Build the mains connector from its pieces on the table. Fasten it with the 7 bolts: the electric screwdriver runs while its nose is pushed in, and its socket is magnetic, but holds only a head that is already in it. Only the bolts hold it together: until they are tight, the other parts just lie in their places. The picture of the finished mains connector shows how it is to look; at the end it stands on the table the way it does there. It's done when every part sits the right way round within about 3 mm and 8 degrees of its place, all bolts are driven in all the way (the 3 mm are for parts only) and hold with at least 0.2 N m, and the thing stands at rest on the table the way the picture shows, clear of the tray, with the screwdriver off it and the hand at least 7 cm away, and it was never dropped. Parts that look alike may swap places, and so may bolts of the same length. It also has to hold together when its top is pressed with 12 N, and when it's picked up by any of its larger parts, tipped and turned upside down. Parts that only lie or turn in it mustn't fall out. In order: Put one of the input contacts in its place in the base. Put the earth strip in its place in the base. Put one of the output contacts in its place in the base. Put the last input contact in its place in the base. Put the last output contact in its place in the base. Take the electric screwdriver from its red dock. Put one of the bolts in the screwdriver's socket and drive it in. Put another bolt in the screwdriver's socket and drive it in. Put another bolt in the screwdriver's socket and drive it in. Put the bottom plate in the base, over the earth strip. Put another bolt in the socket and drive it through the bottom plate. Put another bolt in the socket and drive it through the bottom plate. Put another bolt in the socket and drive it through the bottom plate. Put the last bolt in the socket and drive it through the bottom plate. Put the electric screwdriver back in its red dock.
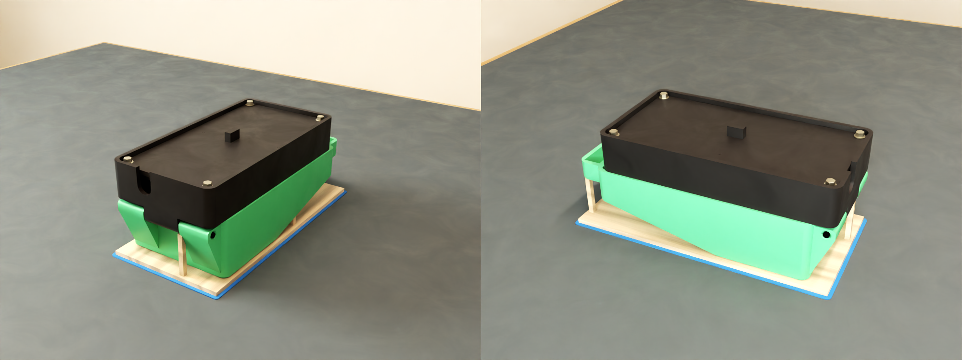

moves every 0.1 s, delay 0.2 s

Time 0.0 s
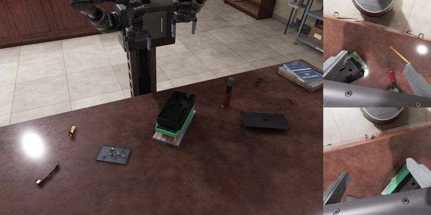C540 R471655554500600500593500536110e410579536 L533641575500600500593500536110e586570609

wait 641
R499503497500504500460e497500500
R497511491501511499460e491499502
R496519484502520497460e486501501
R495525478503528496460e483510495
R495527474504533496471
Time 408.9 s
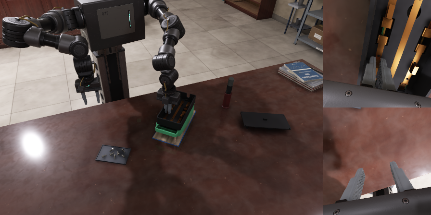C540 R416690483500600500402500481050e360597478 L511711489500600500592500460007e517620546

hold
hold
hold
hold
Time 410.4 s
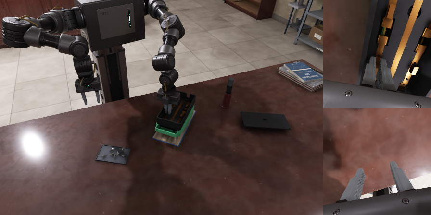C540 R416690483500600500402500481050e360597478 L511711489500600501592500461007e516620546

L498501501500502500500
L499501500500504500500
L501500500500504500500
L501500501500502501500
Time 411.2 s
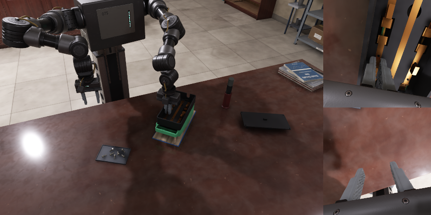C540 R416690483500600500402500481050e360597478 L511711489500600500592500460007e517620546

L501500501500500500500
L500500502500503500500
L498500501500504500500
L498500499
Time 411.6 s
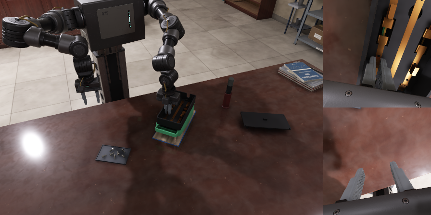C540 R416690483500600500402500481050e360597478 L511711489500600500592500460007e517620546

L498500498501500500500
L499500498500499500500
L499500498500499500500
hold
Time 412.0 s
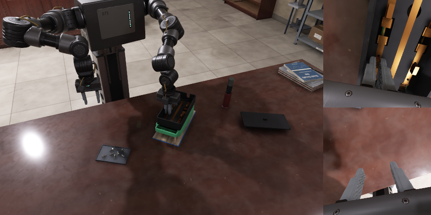C540 R417690483500600500402500481050e361597478 L511711489500600501592500460007e515621546

hold
hold
hold
hold
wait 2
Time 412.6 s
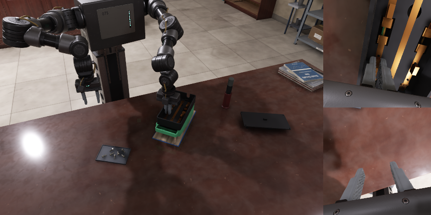C540 R417690483500600500402500481050e360597478 L511711489500600501592500460007e515621546

hold
L499501499
L499501500
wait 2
L499502500
hold
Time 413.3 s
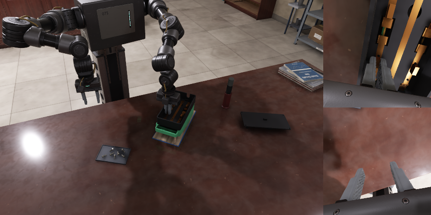C540 R416690483500600500402500481050e360597478 L511711489500600501592500460007e516621546

L499503500
hold
L500500500
hold
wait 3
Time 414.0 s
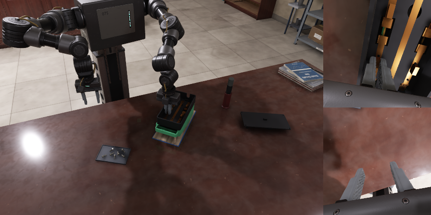C540 R416690483500600500402500481050e360597478 L511711489500600501592500460007e516621546

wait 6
L499500500
L499500500500500500515
L499500500500500500507
hold
hold
hold
L501496501
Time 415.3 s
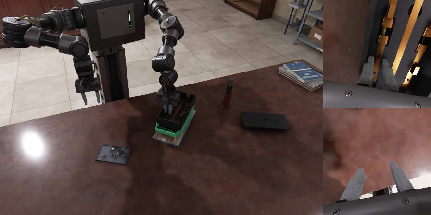C540 R416690483500600500402500481050e360597478 L511711489500600501592500460014e516621546

L501490501
L500481500
L499474499500500500536
L500473499
L500477500
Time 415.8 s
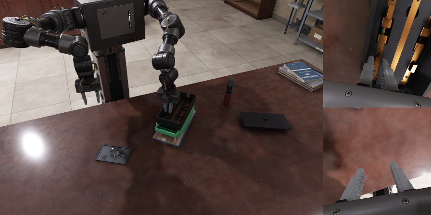C540 R416690483500600500402500481050e360597478 L511706489500600501592500460014e517616546

L500486501
L501493501
hold
hold
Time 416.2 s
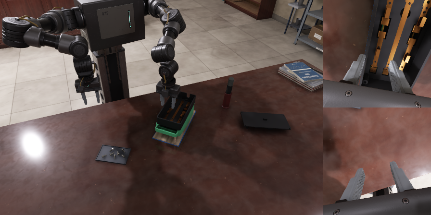C540 R416690483500600500402500481050e360597478 L511699488500600501592500460050e518612547

hold
hold
hold
hold
hold
hold
hold
L500500500
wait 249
L500500500500500500510
L505497503500502500500
L513493507499505500500
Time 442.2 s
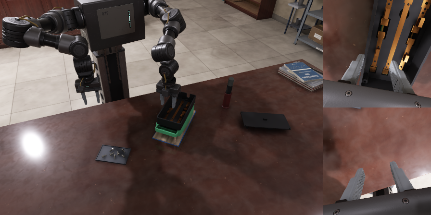C540 R416690483500600500402500481050e360597478 L511698489500600501592500460050e518612547

L525489512499510499500
L534488517499516499500
L540488520499521498500
L542488521498525498500e538479524
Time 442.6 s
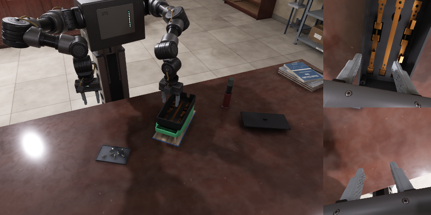C540 R416690483500600500402500481050e360597478 L517696492501600500587499451060e527608551

L540488521498527497500
L541489522499529497500
L539490521499529496500
L540490520499530496500
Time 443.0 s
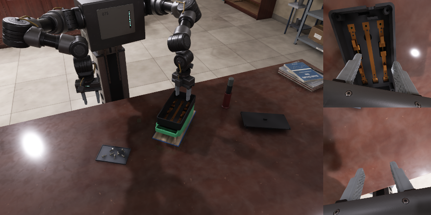C540 R416690483500600500402500481050e360597478 L533691500504600497565495425060e542600561

L539490519499531495500
L539489520500531495500
L538489520500531494500e522489526
L538488519500531494500e524495527
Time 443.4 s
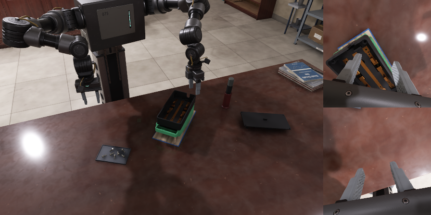C540 R416690483500600500402500481050e360597478 L549687508508599493528491404060e551594571

L540488520501531494500
L541487520501531494500e522497529
L541488520501530494500
L540489520501529494500e518499528
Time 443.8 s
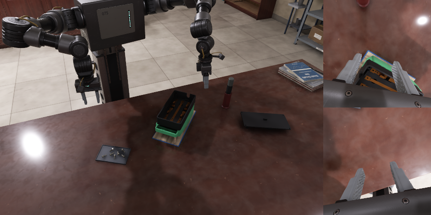C540 R416690483500600500402500481050e360597478 L565682516512599489485491402060e560591582

L540488520502527494500e516499527
L541488521502525493500
L540490519501521494500e514500524
L537493518501517495500
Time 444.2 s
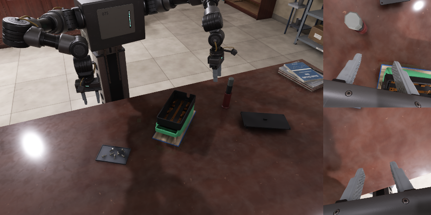C540 R416690483500600500402500481050e360597478 L581678524515598486448495415060e567591593

L528499513501511497500e509506515
L518505508501507498500
L509506503
L503503500
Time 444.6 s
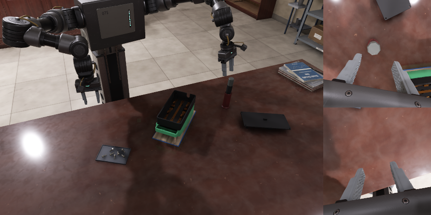C540 R416690483500600500402500481050e361597478 L594676530517597483431500428060e571592599

hold
hold
hold
hold
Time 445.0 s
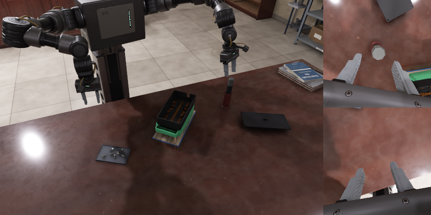C540 R416690483500600500402500481050e361597478 L596677530517597484430500429060e571593599

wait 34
L500500500500500500486
L501506500500508500500
L503514499500518501500
L505523499500526501500e507519506
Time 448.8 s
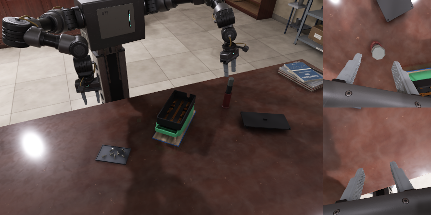C540 R416690483500600500402500481050e361597478 L596677530517597483430500429056e571593599

L505527497499528500500
L504533495499521500500
L504534492
L502530492
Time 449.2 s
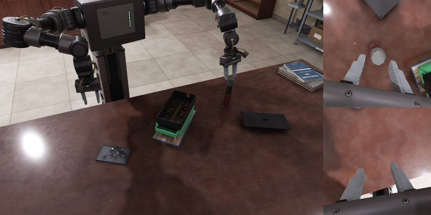C540 R417690483500600500402500481050e360597478 L597687529510597478410500457046e573601600

L502523494
L502515496
L502511498499500499460
L500507499500500500460
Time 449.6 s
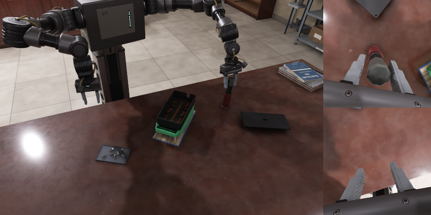C540 R416690483500600500402500481050e360597478 L598698526509597478408499460046e572607596

L500503500500500500460
L500500499500500500463
hold
hold
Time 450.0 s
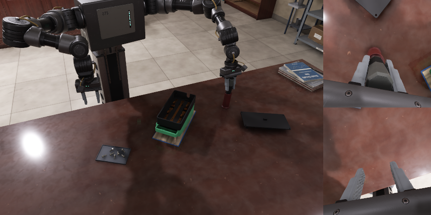C540 R416690483500600500402500481050e360597478 L599700526509597478408500461029e572609595

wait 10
L500499500
L500495500
L500489500
L499479500
